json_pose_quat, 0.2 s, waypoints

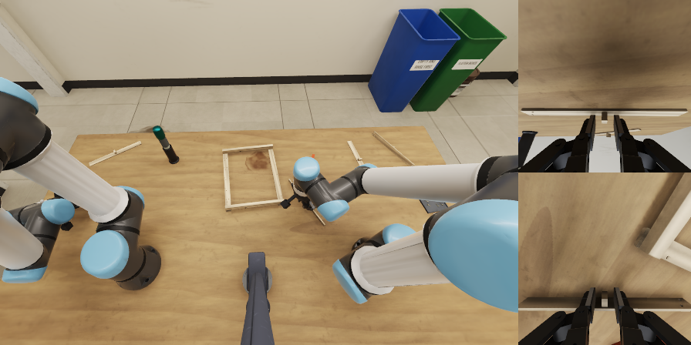R 281 -192 31, 7 -14 -99, 87 49 -1, 26. L 328 684 33, 67 -10 -74, 15 99 0, 26. Camera -91 -2 850, 53 -2 -85, -3 -100 0
{"right": {"position": [0.281, -0.192, 0.031], "rotation": [0.067, 0.505, 0.860, -0.042], "gripper": 0.026}, "left": {"position": [0.328, 0.684, 0.033], "rotation": [0.361, 0.067, 0.930, -0.027], "gripper": 0.026}}

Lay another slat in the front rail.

{"right": {"position": [0.279, -0.189, 0.044], "rotation": [0.095, 0.503, 0.857, -0.057]}, "left": {"position": [0.321, 0.685, 0.047], "gripper": 0.034}}
